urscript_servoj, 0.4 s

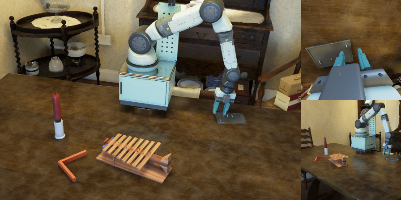R joints -85 53 3 110 -11 26 84, 25 383 53, 3 -14 -99, 24 -96 14, 42. Camera 1684 339 1072, -84 -16 -51, -21 98 4
servoj([-1.4777, 0.9210, 0.0611, 1.9205, -0.1971, 0.4518, 1.4602])
rq_move(141)

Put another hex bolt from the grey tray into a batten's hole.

servoj([-1.5022, 0.9644, 0.0556, 1.8819, -0.1832, 0.4424, 1.4872])
